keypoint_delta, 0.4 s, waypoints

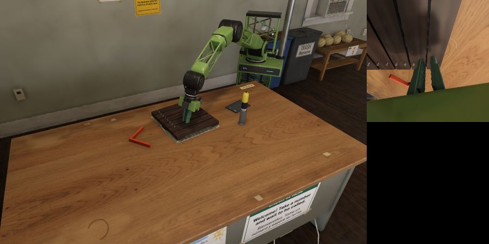R 5 797 1178, -19 96 -19, 76 2 -65, 13. Base. Camera 876, 0 56 83, 100 1 0

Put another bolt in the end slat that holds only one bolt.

R500499501499500499499500499 B478521522
